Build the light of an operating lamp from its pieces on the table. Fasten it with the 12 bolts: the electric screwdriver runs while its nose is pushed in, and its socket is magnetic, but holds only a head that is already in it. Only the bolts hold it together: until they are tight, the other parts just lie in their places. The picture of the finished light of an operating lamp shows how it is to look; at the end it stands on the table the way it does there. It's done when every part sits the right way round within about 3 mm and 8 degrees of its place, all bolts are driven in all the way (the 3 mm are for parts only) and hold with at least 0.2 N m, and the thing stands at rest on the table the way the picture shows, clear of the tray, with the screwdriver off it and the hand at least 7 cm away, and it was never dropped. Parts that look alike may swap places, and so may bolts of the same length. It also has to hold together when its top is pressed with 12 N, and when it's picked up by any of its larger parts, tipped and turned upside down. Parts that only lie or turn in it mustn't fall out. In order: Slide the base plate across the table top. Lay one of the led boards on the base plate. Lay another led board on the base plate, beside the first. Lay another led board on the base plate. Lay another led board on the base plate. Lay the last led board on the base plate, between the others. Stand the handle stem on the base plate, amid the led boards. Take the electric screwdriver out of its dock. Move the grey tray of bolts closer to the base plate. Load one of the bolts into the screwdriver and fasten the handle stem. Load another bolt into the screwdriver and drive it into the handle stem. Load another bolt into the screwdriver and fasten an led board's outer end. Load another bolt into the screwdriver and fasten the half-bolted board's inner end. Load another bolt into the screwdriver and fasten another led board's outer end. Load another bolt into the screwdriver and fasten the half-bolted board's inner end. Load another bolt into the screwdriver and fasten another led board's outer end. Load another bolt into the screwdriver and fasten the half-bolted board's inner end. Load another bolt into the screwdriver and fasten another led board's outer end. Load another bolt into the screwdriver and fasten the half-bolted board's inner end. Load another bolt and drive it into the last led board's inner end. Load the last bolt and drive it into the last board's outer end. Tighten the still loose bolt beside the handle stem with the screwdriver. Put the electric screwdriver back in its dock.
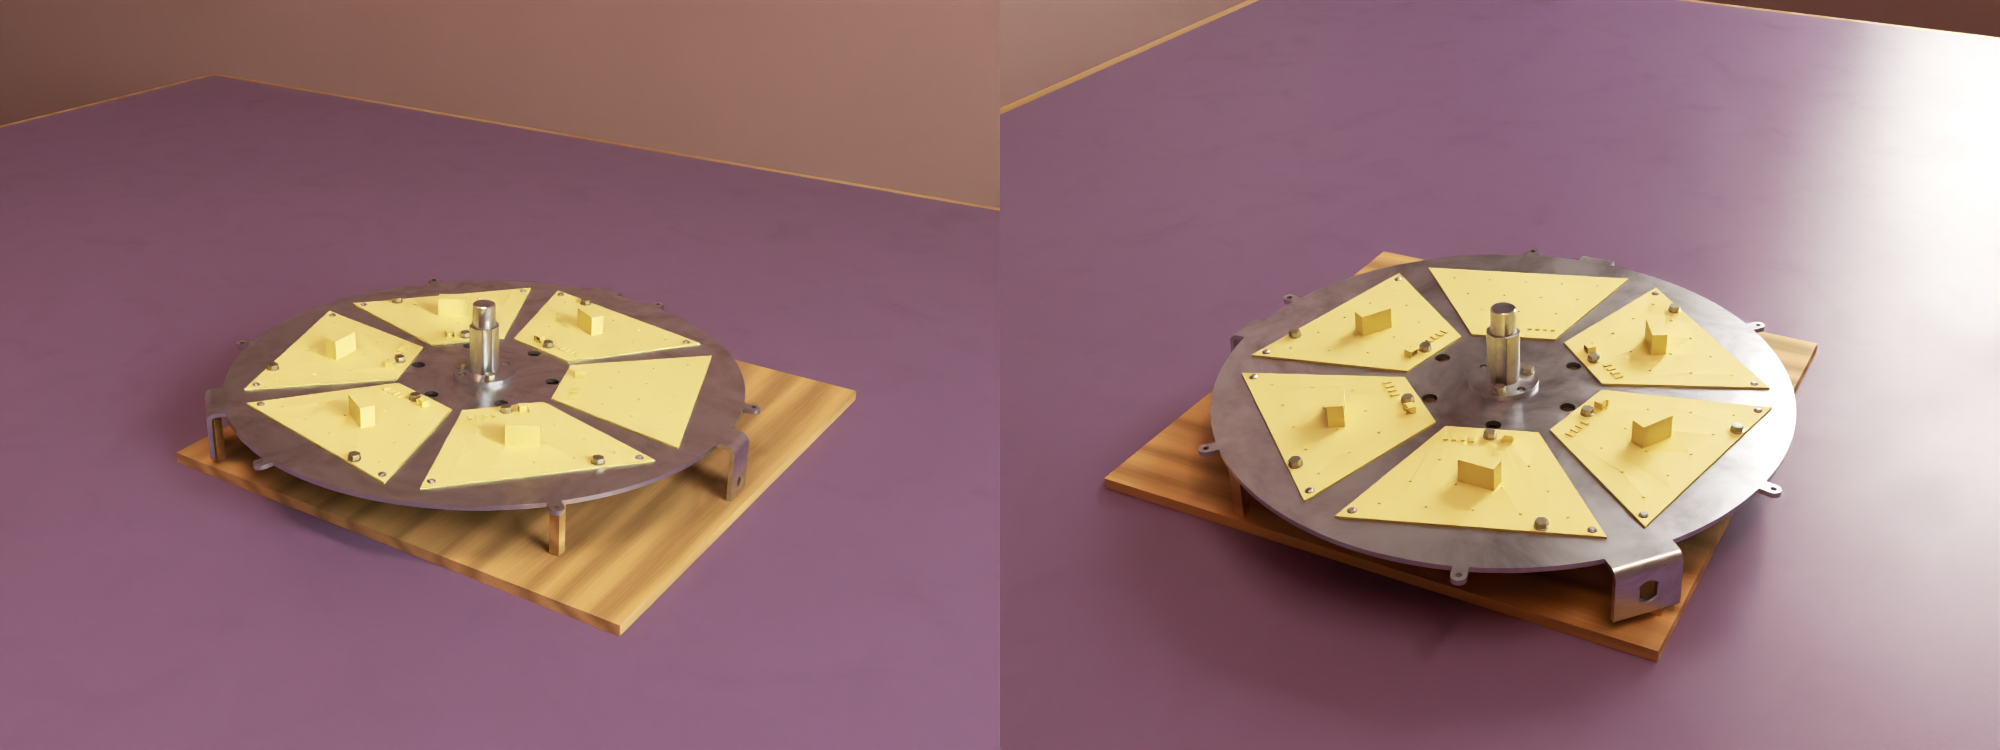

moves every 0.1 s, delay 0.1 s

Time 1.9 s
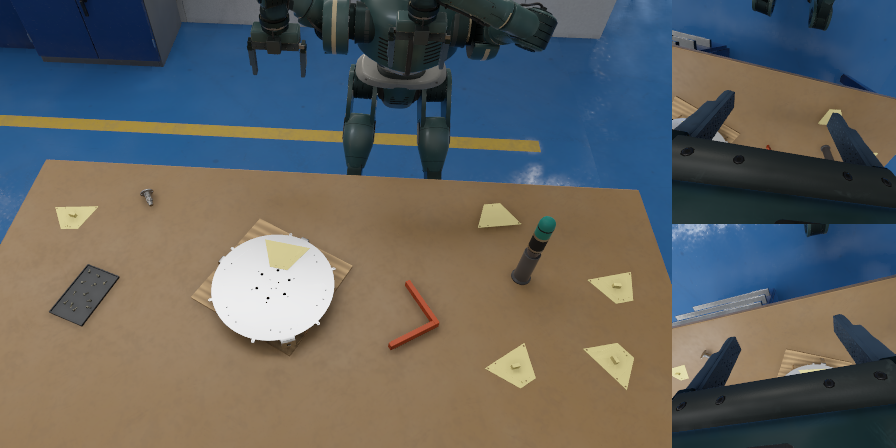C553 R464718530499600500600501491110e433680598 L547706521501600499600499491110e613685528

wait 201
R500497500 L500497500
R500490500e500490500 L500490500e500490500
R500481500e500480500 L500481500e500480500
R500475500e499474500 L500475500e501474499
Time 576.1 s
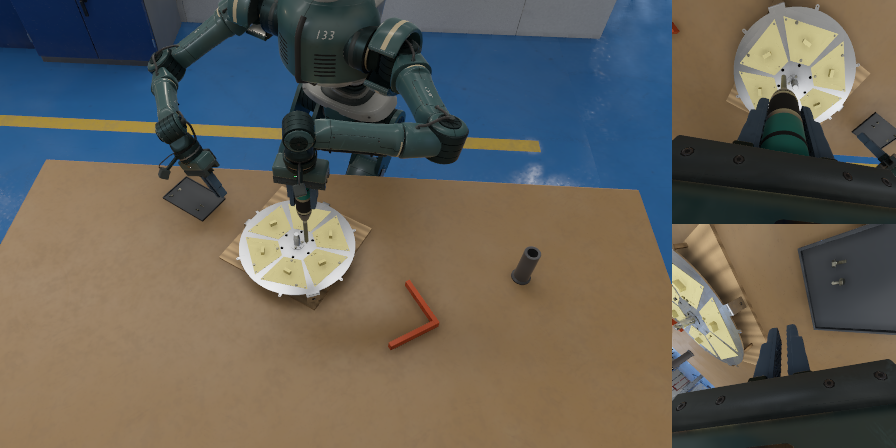C553 R421783485543586474441549564009e378743570 L482739440500600501402500520036e555697450

R488504498522533506500 L505516495e507504501
R489503498520533507500e505496480 L501509498
R489503499518534508500 Le500499500
R489504499517535509500
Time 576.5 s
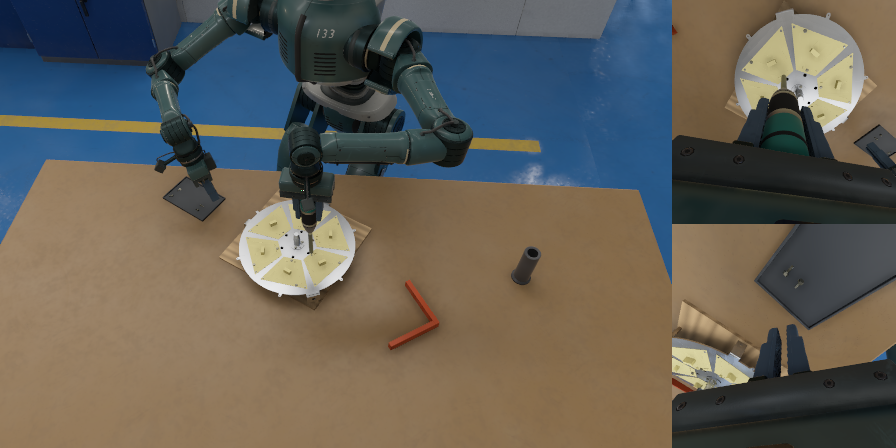C553 R417784484524596485478520596009e380741563 L483745438500600501402500518036e556699450

R488502498514536510500
R489505499512535511500
R490506498510532511500
R493508499507524509500
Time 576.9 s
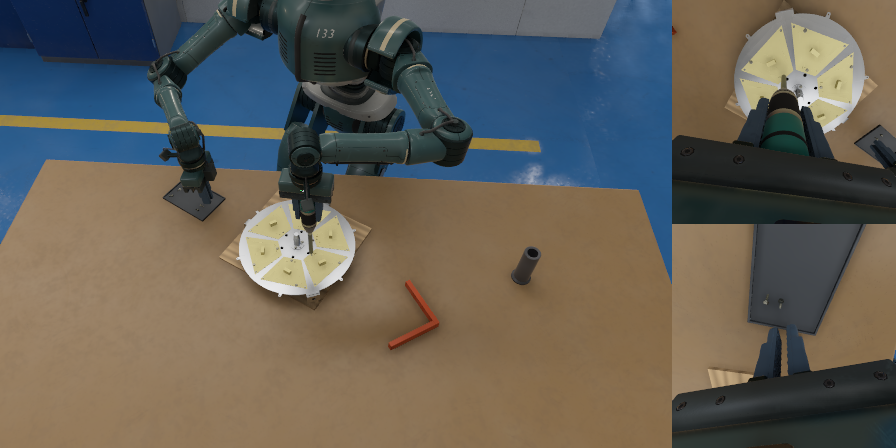C553 R412786483504600496527502596009e383739555 L483745438500600501402499518036e556699450

R495508500504514505500
R497507500502507502500
hold
hold
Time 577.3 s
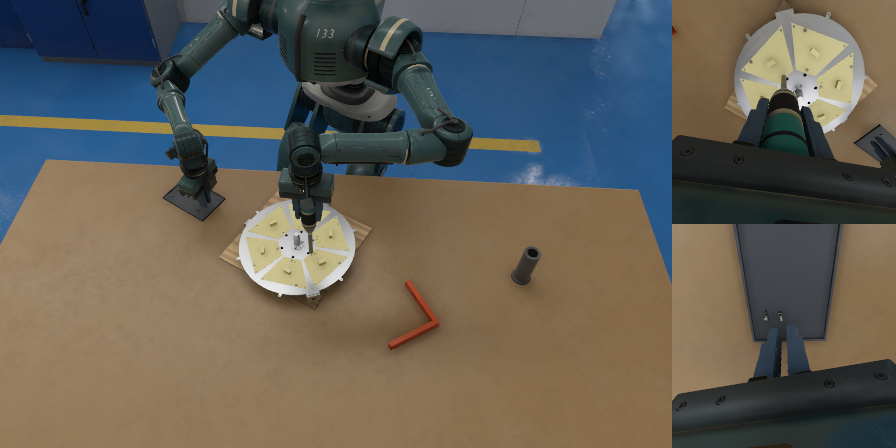C553 R411789483499600500540500592009e385740553 L483745438499600501402499518036e556699450

hold
hold
hold
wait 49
R499502500500503500500 L500500501
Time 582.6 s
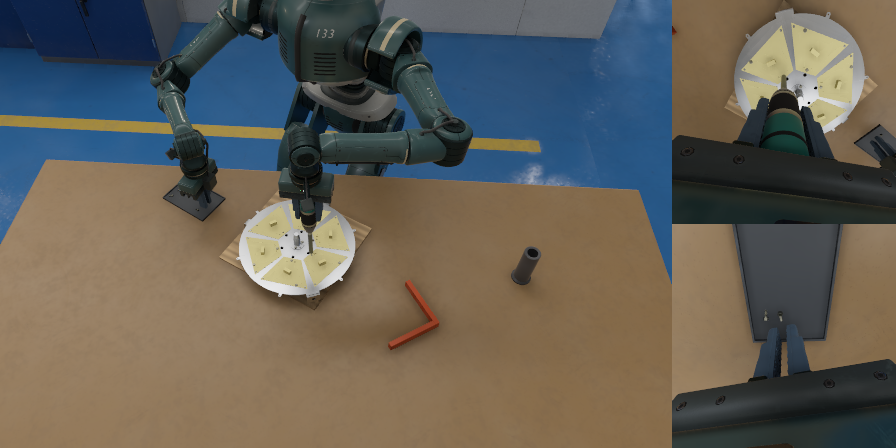C553 R411789483499600500540500592009e385740553 L483745438499600501402499518036e556699450

R498504501500506500500 L501501501
R497505501500507500500 L501501500
R497505501499507501500 L500501500
R498504501499506501500 L500501501
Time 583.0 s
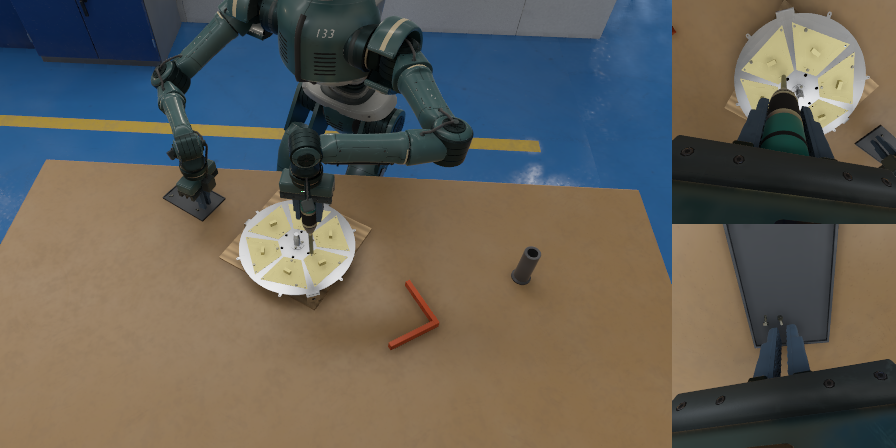C553 R410791483499600500548501587009e385741554 L483745438499600501402499518036e557699450

R499504501500503500500 L500502501
R500504500
R500505499 L500502500
L500502500
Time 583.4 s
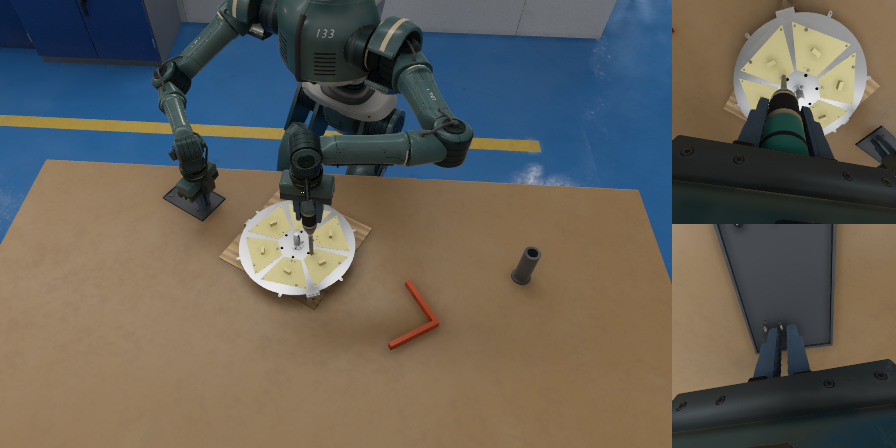C553 R410792483499600500551501586009e385742554 L483747438499600501402499518036e557700450

R500501500 L500502500
L500502500
L499502501
L500499500
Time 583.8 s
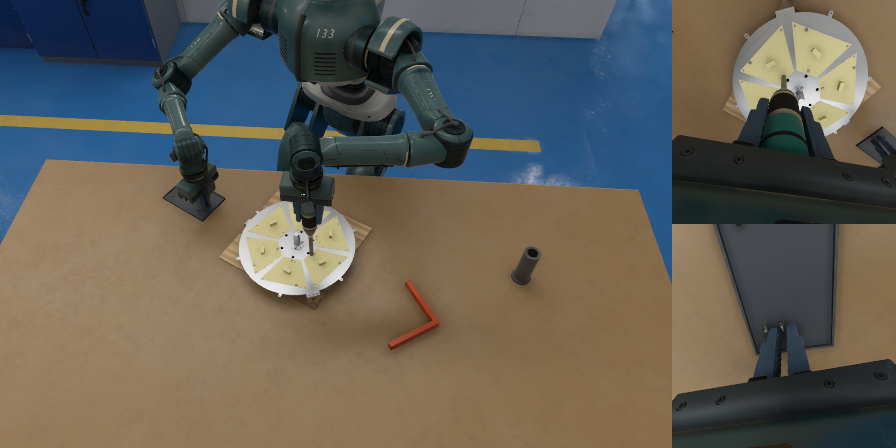C553 R410793483499600500551501586009e385742554 L483747438500600500402499518036e557700450

hold
hold
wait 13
L500500501
R500501500 L500501501
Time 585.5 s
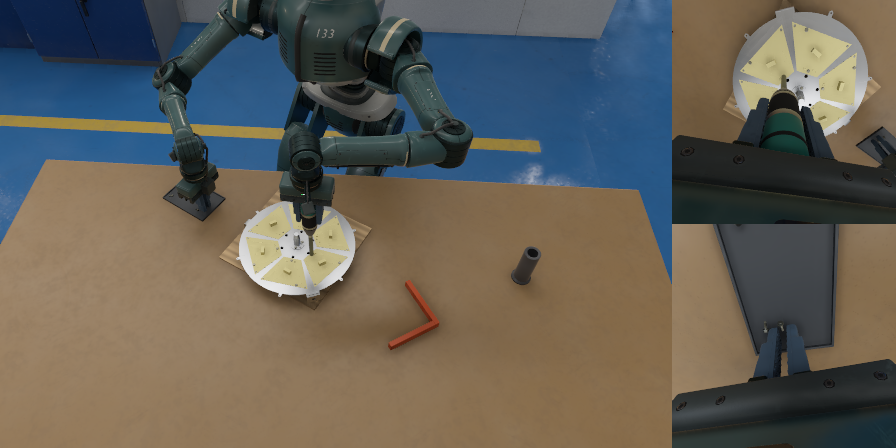C553 R410793483499600500551501586009e385742554 L483747438499600501402499518036e557700450

R500502500 L500503500
R500502500 L500504500
R500502500500500500491 L500505500
L500505500
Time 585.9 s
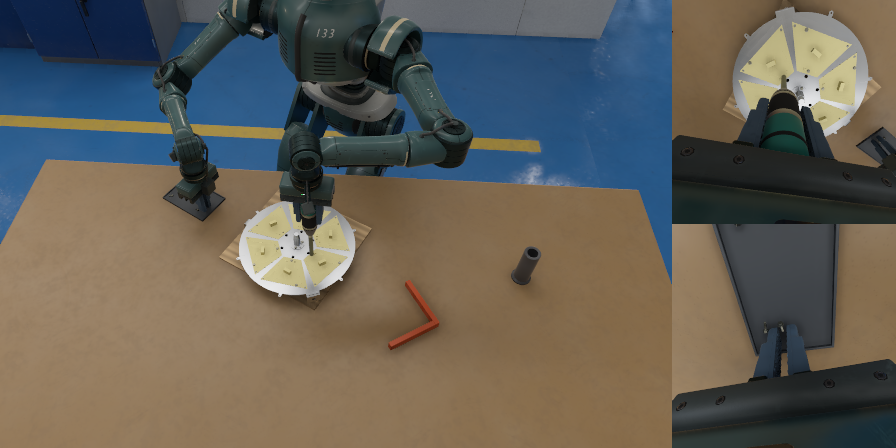C553 R410793483499600500551501586008e385742554 L483748438499600500402499518036e557700450

L500505500
L500505500
L500505500
L500505500
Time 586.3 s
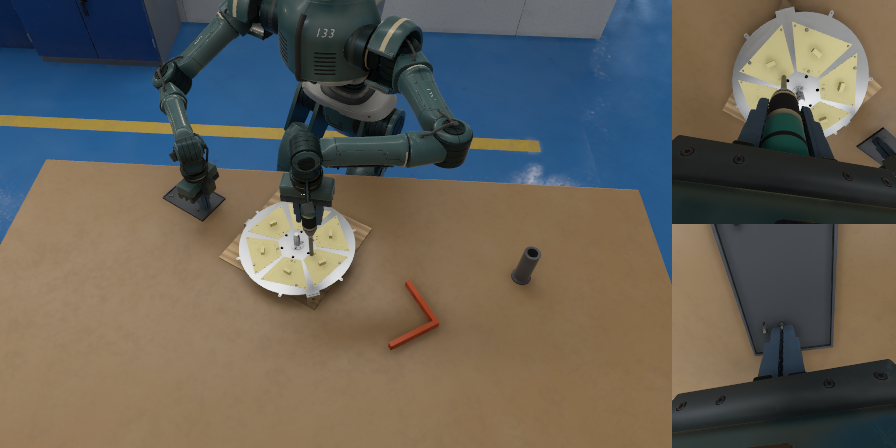C553 R410793483499600500551501586002e385742554 L483748438499600500402499518036e557700450

hold
L500506500
R499499499
R499494499
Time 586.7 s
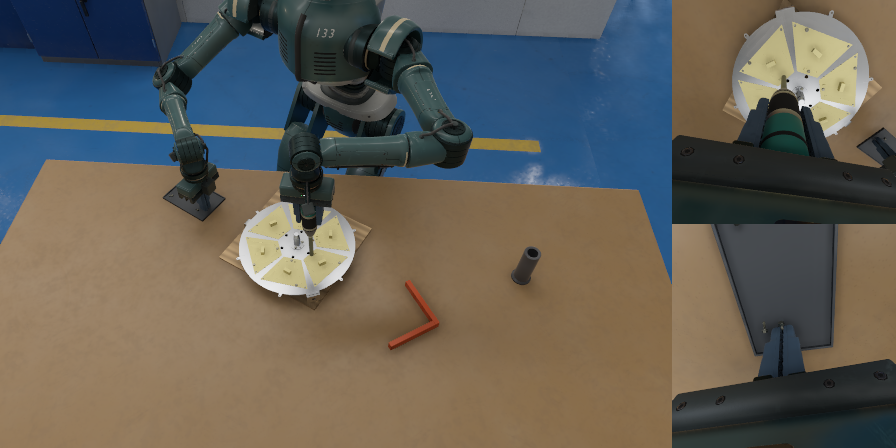C553 R410793483499600500551501586002e385742554 L483749438499600500402499518036e557700450

R501488500500498499500
R504483502499494498500
R508484504496486495500
R513490508493475492500
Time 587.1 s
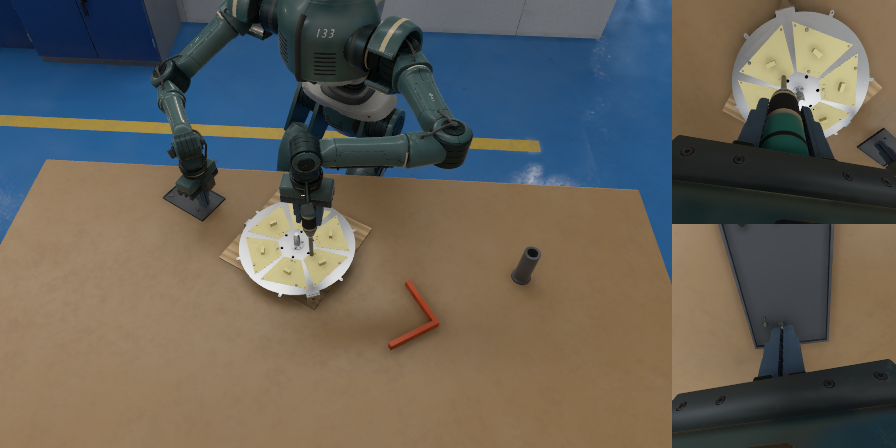C553 R411788484501600498545501589002e383740556 L483749438500600500402499518036e557700450

R517495511491468490500
R518496512489466489500
R518496512487465490500
R518495511484465491500
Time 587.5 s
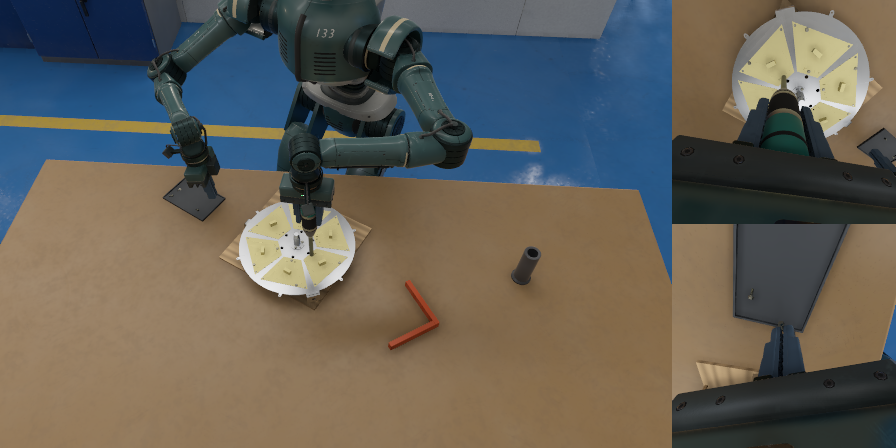C553 R418785489518598488501512599002e379741565 L483749438500600500402500518036e557700450

R518495512483466492500
R518495512482467493500
R517495512480468494500
R517494512478468495500
